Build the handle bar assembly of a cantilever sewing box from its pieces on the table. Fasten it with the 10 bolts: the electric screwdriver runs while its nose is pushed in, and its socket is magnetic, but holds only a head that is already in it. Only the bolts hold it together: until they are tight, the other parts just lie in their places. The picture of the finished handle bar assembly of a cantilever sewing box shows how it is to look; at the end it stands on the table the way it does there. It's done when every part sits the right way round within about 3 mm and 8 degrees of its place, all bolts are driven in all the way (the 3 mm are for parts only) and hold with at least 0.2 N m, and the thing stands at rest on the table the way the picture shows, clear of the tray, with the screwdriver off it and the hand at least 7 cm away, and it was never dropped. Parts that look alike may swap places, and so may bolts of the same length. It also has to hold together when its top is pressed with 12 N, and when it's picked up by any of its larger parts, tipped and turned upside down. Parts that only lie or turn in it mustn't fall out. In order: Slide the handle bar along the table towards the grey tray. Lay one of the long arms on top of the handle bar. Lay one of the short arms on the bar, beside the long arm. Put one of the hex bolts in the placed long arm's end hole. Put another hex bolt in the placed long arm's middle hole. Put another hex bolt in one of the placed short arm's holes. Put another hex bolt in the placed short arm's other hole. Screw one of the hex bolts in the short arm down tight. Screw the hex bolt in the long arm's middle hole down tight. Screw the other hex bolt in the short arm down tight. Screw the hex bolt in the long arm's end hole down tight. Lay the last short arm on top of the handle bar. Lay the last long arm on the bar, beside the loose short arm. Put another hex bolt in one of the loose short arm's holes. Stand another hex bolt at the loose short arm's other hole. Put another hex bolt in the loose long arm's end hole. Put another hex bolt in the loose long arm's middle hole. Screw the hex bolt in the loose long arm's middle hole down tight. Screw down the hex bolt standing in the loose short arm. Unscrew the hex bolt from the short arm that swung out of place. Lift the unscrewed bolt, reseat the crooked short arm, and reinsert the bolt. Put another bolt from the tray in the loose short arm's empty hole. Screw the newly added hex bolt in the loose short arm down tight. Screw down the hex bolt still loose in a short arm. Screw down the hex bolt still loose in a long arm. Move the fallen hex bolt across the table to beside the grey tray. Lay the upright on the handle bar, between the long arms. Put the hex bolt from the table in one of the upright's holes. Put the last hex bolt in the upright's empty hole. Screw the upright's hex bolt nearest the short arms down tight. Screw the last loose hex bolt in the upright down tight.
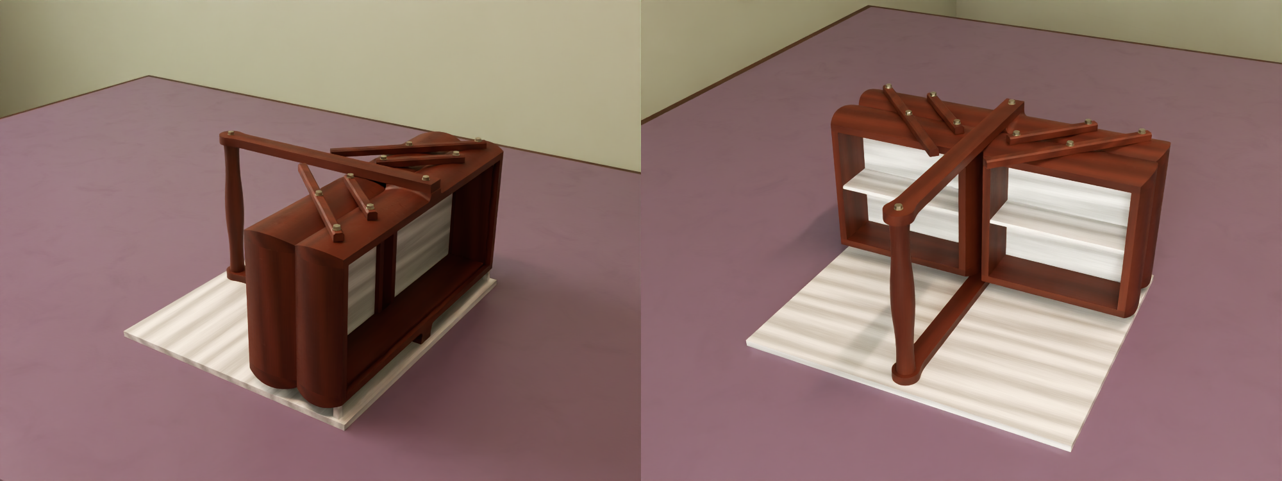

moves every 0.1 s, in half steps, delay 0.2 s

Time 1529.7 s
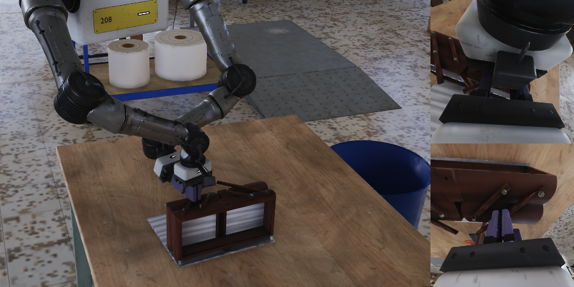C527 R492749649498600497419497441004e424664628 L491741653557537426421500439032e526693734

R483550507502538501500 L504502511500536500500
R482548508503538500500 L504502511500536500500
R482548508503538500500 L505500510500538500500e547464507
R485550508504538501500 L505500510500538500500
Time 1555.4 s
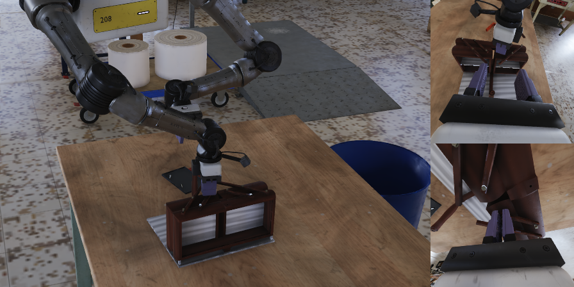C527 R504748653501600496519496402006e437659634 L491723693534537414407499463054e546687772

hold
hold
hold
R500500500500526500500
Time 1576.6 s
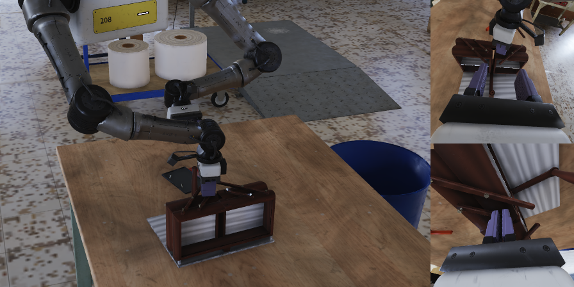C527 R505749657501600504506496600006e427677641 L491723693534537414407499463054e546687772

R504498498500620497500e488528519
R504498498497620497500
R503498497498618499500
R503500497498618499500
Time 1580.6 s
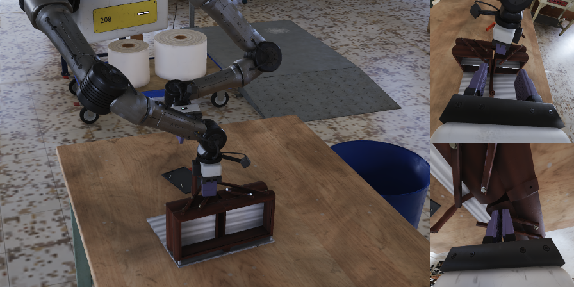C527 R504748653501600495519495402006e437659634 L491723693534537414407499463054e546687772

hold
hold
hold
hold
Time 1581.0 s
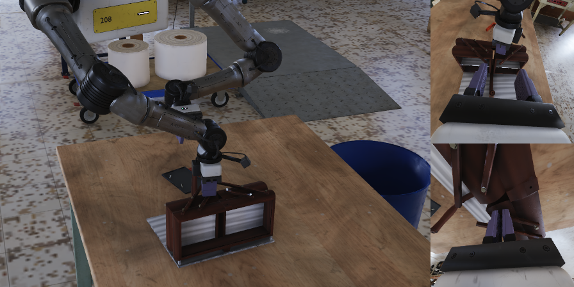C527 R504748653501600495519495402006e437659634 L491723693534537414407499463054e546687772

hold
R500500503502504501500
R500500503502540501500e500500500
R500500503501588498500
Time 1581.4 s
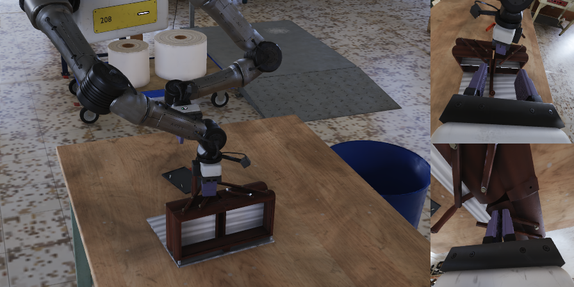C527 R504748653500600496514496401006e437659634 L491723693534537414407499463054e546687772

R500500503501614498500
R500500503501618498500
R500500503500620500500e492516503
R500498503502620501500
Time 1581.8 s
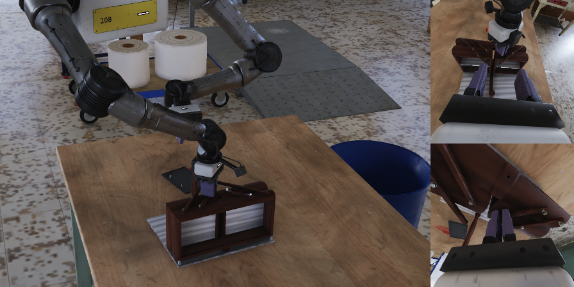C527 R503748654498600497437496422006e435662634 L491723693534537414407499463054e546687772

R500498503503620500500
R502498504501622498500
R502498504500620500500e491520508
R502498504500620500500
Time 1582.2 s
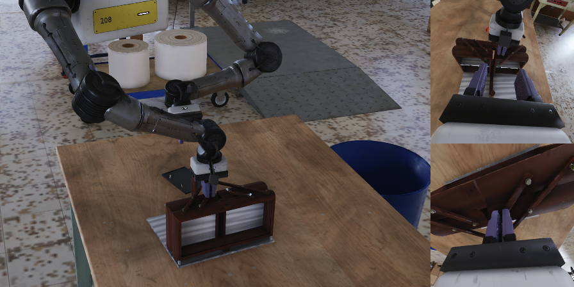C527 R503748656496600500400496501006e433667635 L491723693534537414407499463054e546687772

R503498503501620498500
R503498503501620498500
R503498503501622498500e488522511
R503498503501622498500
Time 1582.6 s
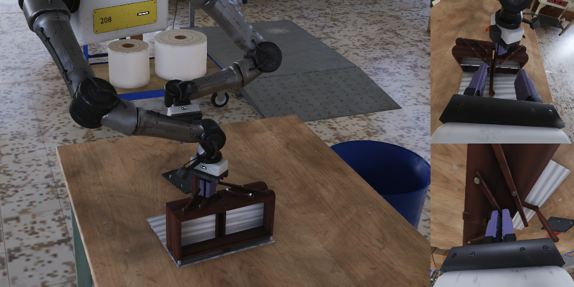C527 R504749657498600503438496578006e430672638 L491723693534537414407499463054e546687772

R503498503501620498500
R504500501501620498500
R504500501501620498500
R503500500500620497500e490524518
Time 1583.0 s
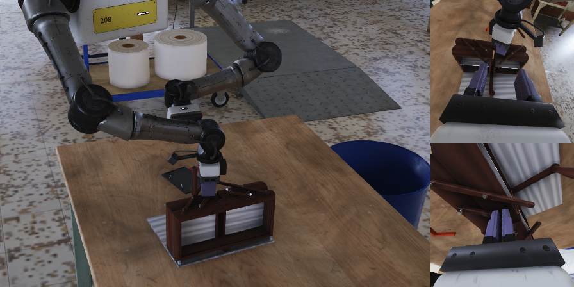C527 R505749657501600504522496597006e427678641 L491723693534537414407499463054e546687772

R503500500498622499500
R503500500500622500500
R503500500501620498500
R504500498500620497500e490528526
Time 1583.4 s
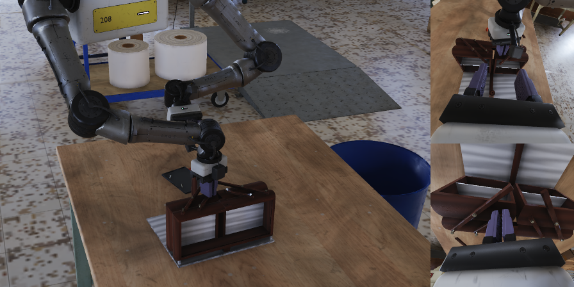C527 R506749655503600502585496553006e425683646 L491723693534537414407499463054e546687772

R503500500498620499500
R501500498498618499500
R501500498500618500500e494526534
R501500498500612500514
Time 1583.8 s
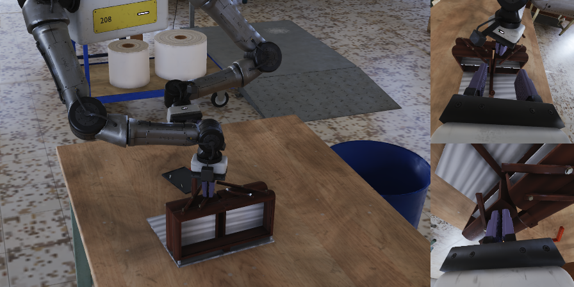C527 R505749654504600498590496456006e423690653 L491723693534537414407499463054e546687772

R501500498500538500504
R498500499498446499500
R498500499498394499500e502474462
R500500500500380500500
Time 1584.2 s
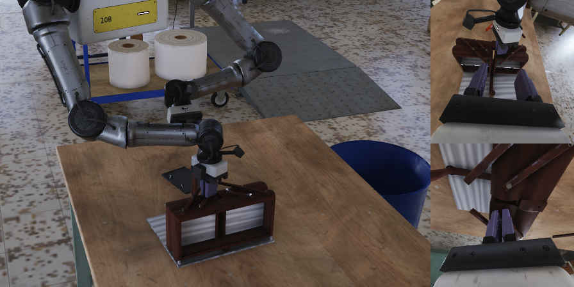C527 R505749653503600497582496443010e423692655 L491723693534537414407499463054e546687772

R500500500500380500500
R500500500502380501500
R500500500502380501500e511468467
R500498500500382500500
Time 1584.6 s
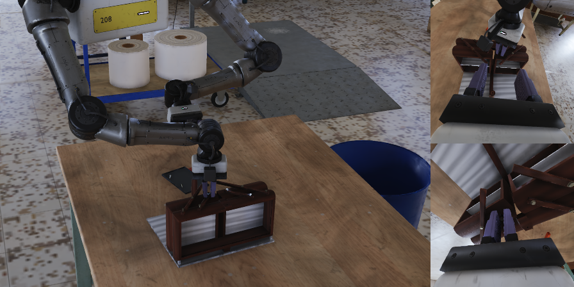C527 R506749655504600501592496540010e424686648 L491723693534537414407499463054e546687772

R498498499500382500500
R500500500500382500500
R501500498500380500500e513468479
R501500498500380500500
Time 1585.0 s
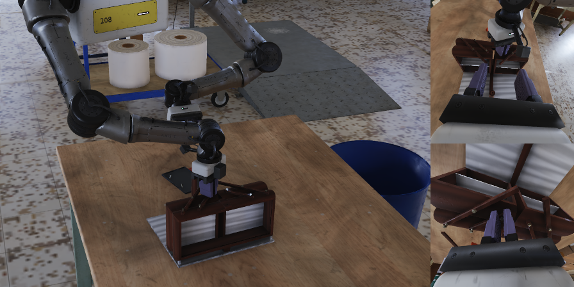C527 R506749657502600504526496596010e427679642 L491723693534537414407499463054e546687772

R501498498500380500500
R500500500500382500500
R500500500500382500500e516472485
R500500500500380500500
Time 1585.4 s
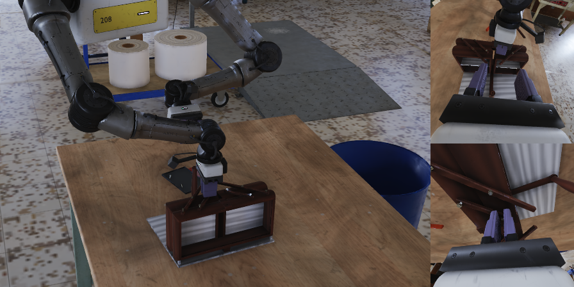C527 R504749657499600504441496581010e429673638 L491723693534537414407499463054e546687772

R500498500500380500500
R499498502500382500500
R499500502499382502500
R500500500500380500500e517474493
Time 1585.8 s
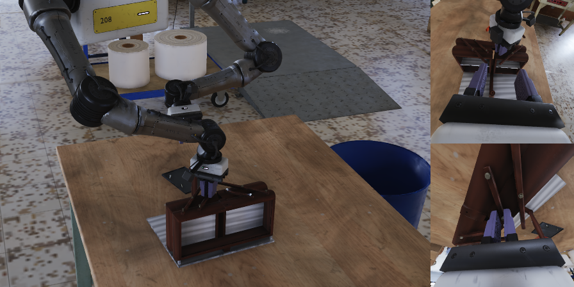C527 R503748656497600501401497516010e432668636 L491723693534537414407499463054e546687772

R500500500500380500500
R501498498500382500500
R502500501500382500500
R502500501500380500490e515478498
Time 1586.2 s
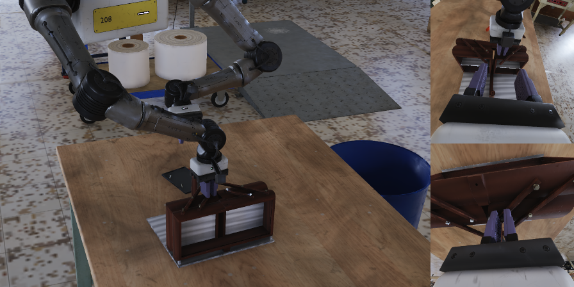C527 R503748655497600498434496425010e435663634 L491723693534537414407499463054e546687772

R500500500500380500500
R501498498500384500500
R500500500500420500500
R500500500500468500500
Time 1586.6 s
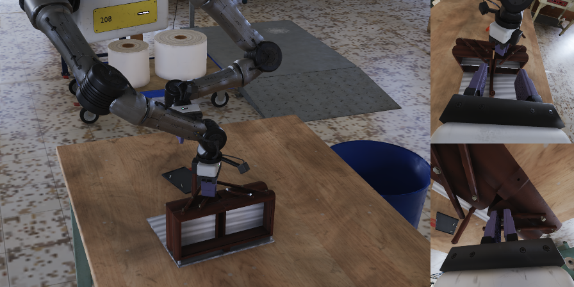C527 R504748653500600496513496401010e437659634 L491723693534537414407499463054e546687772

hold
hold
hold
hold
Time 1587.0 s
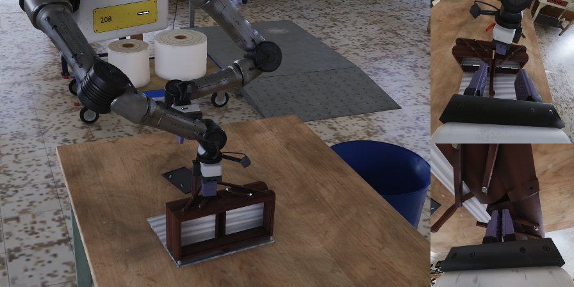C527 R504748653501600496520496402006e438658634 L491723693534537414407499463054e546687772

hold
hold
hold
hold
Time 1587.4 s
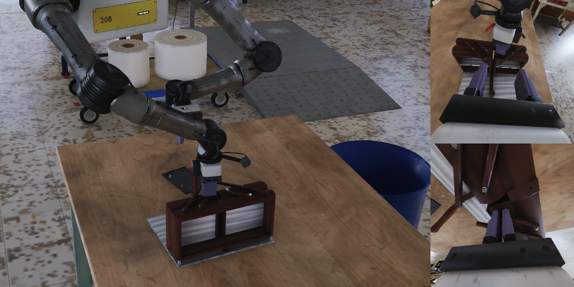C527 R504748653501600496520496402006e438659634 L491723693534537414407499463054e546687772

hold
R500500500500510500500
R500502500500554500500
R500502500500598500500e494512500
R500502500500616500500
R500502500500620500500
